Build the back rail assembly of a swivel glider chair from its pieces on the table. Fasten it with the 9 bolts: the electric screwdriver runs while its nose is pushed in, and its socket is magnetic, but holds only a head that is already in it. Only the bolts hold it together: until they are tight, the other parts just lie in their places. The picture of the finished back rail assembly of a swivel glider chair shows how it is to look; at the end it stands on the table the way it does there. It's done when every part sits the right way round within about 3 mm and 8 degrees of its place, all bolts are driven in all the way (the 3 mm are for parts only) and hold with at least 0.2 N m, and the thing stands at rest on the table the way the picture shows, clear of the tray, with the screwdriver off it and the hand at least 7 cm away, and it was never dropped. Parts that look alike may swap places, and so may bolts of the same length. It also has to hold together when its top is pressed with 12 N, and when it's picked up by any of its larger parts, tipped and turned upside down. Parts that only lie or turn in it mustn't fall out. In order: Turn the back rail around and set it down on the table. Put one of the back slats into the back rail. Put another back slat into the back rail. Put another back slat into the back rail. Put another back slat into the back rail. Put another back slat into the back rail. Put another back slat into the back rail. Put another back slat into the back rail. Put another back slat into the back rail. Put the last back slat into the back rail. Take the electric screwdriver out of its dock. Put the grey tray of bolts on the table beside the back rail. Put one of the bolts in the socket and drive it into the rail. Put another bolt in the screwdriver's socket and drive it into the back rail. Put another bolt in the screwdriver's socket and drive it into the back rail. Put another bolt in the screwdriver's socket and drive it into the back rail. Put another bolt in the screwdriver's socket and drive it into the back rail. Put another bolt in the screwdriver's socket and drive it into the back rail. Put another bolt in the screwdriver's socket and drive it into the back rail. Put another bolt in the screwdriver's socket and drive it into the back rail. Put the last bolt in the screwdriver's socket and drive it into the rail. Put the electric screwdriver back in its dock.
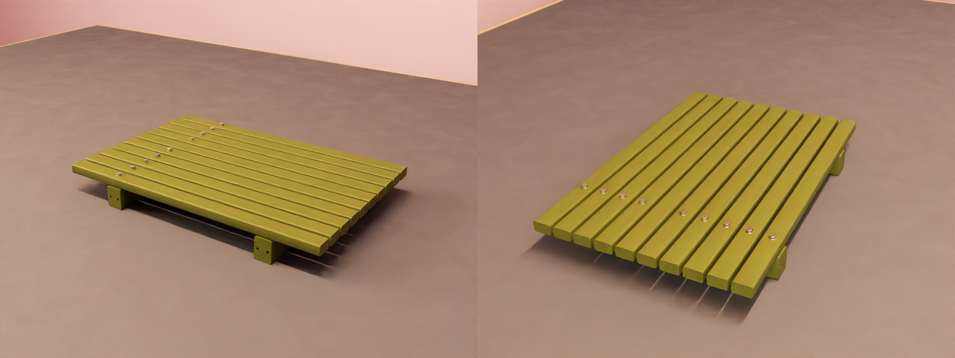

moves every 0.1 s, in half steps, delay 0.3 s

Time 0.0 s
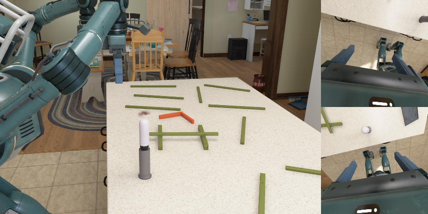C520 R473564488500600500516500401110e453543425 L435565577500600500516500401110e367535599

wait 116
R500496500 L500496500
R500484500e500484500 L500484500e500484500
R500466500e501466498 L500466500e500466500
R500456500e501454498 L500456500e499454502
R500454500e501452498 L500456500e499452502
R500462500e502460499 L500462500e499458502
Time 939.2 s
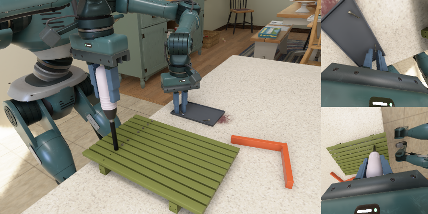C529 R469557362500600500418500557033e403510328 L512599417500600500402500480013e525535491

hold
hold
hold
hold
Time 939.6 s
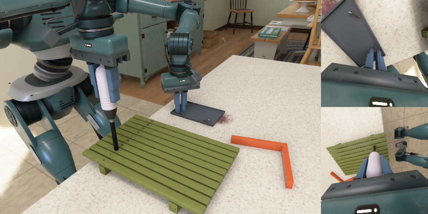C529 R469557362500600500418500557033e403510328 L512599417500600500402500480007e525535491

L503500501
L510500506
L518500508
L520500507
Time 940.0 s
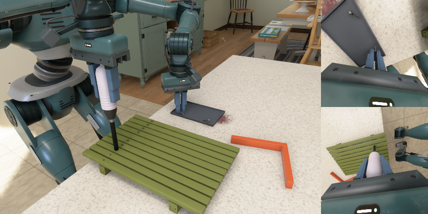C529 R469557362500600500418500557033e403510328 L512599417500600500402500480006e525535491

L514500504
hold
L503500501500500500515
L501502502500500500504
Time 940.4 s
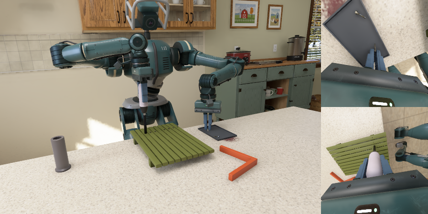C515 R482543442500600500463500593033e407496450 L551585464500600500407500537006e600520521

L500502500
hold
L500494500
L500482500
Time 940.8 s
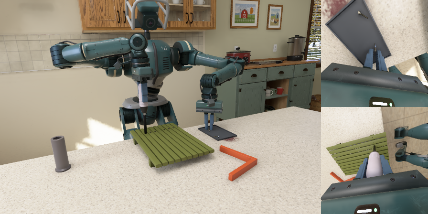C515 R482543442500600500463500593033e407496450 L552585464500600500407500537011e600520521

L493472483
L483470455
L482478452
L490490472
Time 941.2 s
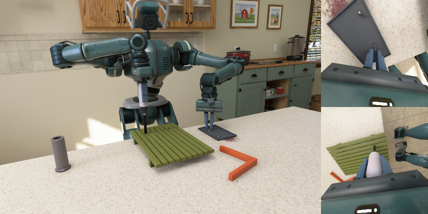C515 R482543442500600500463500593033e407496450 L552583464500600500407500537010e600519521

hold
hold
hold
hold
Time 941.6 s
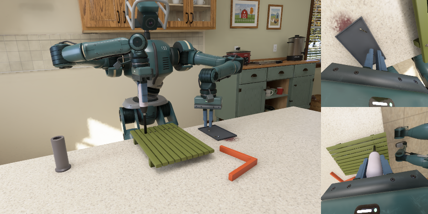C515 R482543442500600500463500593033e407496450 L549578456500600500407500537010e596517515

hold
L500500500
hold
hold
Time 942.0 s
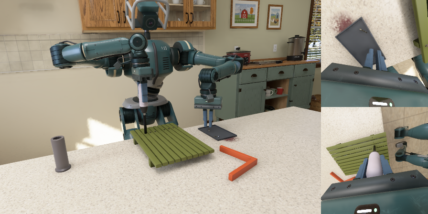C515 R482543442500600500463500593033e407496450 L549578456500600500407500537010e596517515

hold
hold
hold
hold
